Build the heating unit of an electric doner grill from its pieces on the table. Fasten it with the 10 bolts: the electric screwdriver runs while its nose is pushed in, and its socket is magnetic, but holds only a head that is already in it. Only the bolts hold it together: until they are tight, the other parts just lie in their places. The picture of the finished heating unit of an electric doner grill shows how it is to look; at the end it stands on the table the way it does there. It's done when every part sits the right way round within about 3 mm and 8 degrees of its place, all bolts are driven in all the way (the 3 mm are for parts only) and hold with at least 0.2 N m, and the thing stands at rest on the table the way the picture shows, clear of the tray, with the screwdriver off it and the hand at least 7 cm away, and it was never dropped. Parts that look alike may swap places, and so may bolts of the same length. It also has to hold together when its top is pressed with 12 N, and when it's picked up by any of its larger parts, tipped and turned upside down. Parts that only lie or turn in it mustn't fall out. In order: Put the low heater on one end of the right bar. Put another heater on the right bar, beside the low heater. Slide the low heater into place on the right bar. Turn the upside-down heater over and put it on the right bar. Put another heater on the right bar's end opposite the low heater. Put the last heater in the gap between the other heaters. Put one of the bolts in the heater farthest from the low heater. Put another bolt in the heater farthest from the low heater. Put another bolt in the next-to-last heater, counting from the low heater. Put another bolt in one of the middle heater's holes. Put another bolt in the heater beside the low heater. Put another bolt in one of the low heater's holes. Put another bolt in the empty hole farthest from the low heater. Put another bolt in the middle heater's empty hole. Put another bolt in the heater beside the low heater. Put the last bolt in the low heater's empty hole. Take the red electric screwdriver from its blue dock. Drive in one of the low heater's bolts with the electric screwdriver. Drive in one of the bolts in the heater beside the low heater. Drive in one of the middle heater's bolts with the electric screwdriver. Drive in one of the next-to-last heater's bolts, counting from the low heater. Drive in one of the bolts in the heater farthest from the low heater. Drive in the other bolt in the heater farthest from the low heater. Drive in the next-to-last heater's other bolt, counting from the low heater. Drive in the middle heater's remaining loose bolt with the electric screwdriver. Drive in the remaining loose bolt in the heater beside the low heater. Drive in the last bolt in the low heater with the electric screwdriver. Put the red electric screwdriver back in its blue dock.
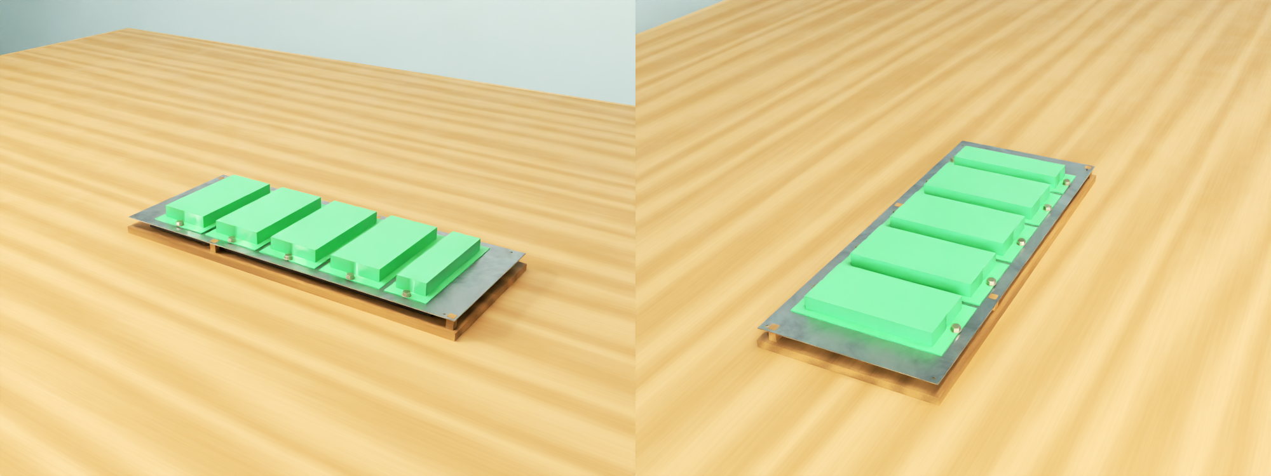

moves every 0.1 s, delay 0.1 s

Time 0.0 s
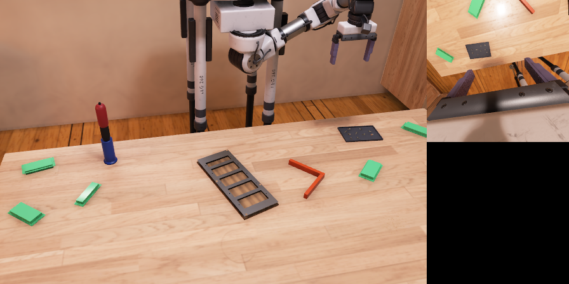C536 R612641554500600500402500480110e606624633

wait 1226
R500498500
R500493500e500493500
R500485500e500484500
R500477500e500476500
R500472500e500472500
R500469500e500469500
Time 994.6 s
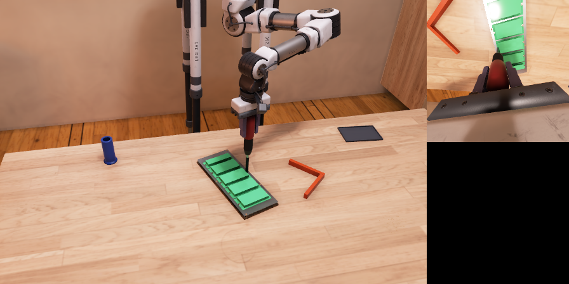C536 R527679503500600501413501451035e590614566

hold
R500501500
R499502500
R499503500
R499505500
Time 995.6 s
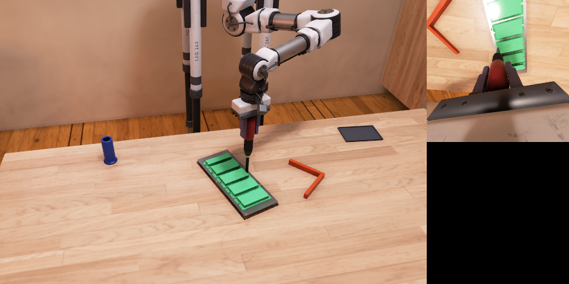C536 R527680503500600501413500451035e591614566

hold
hold
hold
hold
hold
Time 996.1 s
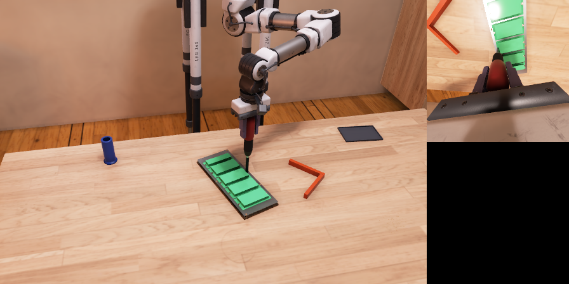C536 R527680503500600501413501451035e590614566

hold
hold
R500504500
R501505500
hold
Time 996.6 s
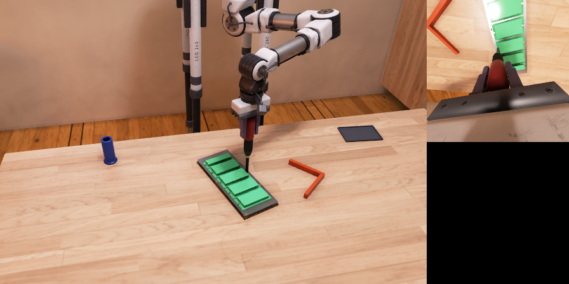C536 R527680503500600501413501451035e591614566

R500505500
R500505500
hold
R500505500
hold
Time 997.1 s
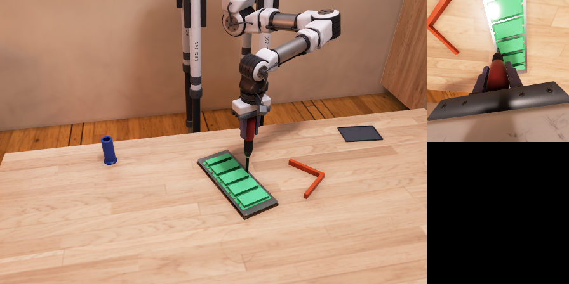C536 R527681503500600501413500451035e591614566

hold
R500505499
hold
hold
hold
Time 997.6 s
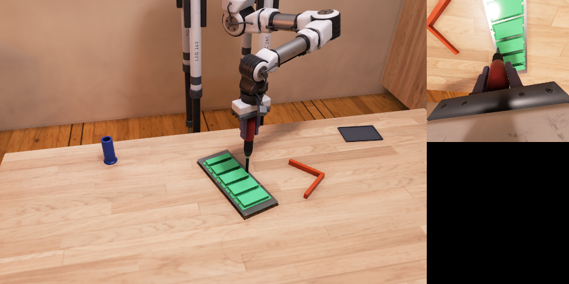C536 R527681503500600501413500451035e591615566

hold
hold
hold
hold
hold
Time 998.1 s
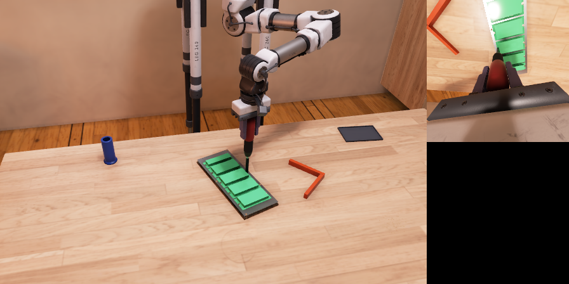C536 R527681503500600501413500451035e591615566

hold
hold
hold
hold
hold
